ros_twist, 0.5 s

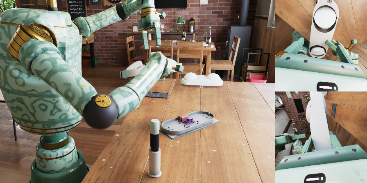R 468 20 314, 4 97 -25, 11 -25 -96, 50. L 459 84 402, 10 -24 -97, 38 -89 26, 110. Base. Camera 374 -967 542, 2 95 -32, 100 -2 -2

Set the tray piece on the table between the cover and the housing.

right_twist: {linear: {x: 0.000, y: 0.000, z: 0.000}, angular: {x: 0.00, y: 0.00, z: 0.00}}
right_gripper: {position: 0.040}
left_twist: {linear: {x: 0.004, y: -0.009, z: -0.032}, angular: {x: -0.02, y: 0.00, z: 0.00}}
left_gripper: {position: 0.110}
cmd_vel: {linear: {x: 0.000, y: 0.000}, angular: {z: 0.000}}
